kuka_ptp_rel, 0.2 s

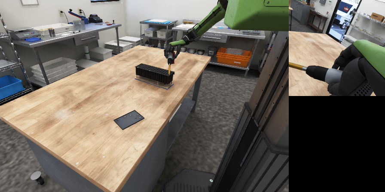R joints -41 68 61 50 70, 294 -550 240, 29 29 -91, 92 16 34, 28, tips 15 24 124, 23 68 125, 6 67 125, -10 43 55. Torso joints 909. Base. Camera 267 522 606, 16 -83 -54, -98 -19 0

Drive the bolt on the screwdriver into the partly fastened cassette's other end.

PTP_REL {A1 0.76, A2 0.04, A3 0.61, A4 0.97, A5 -9.73}
GRIP(13.5)
SET_torso({t1 -1.5})
